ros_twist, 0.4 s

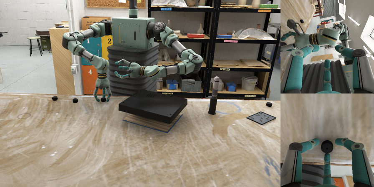R 424 -39 19, 0 0 -100, -10 -100 0, 50, tips 0 -33 147, 29 17 146, -29 17 146. L 411 73 242, 0 -100 0, 34 0 94, 50, tips 0 33 147, 28 -16 147, -28 -16 147. Base. Camera 1654 731 641, -86 -35 -38, -38 92 1

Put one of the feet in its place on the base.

right_twist: {linear: {x: 0.000, y: 0.000, z: 0.000}, angular: {x: 0.00, y: 0.00, z: 0.00}}
right_gripper: {position: 0.040}
right_thumb: {thumb_x: 0.000, thumb_y: 0.015, thumb_z: 0.000}
right_index: {index_x: -0.008, index_y: -0.005, index_z: -0.002}
right_middle: {middle_x: 0.010, middle_y: -0.004, middle_z: 0.002}
left_twist: {linear: {x: 0.000, y: 0.000, z: 0.000}, angular: {x: 0.00, y: 0.00, z: 0.00}}
left_gripper: {position: 0.050}
left_thumb: {thumb_x: 0.000, thumb_y: 0.000, thumb_z: 0.000}
left_index: {index_x: 0.000, index_y: 0.000, index_z: 0.000}
left_middle: {middle_x: 0.000, middle_y: 0.000, middle_z: 0.000}
cmd_vel: {linear: {x: 0.000, y: 0.000}, angular: {z: 0.000}}
